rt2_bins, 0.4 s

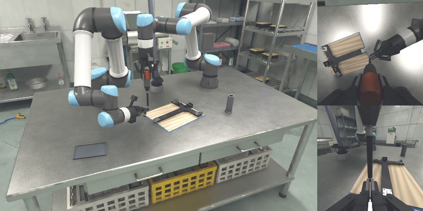R 403 -215 87, -49 85 -21, 87 50 0, 2. L 391 -196 283, 2 0 -100, -4 -100 0, 35. Camera 1451 -522 700, -82 31 -48, 35 94 0

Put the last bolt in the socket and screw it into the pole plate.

0 128 128 128 128 128 128 255 128 128 127 128 128 137 254
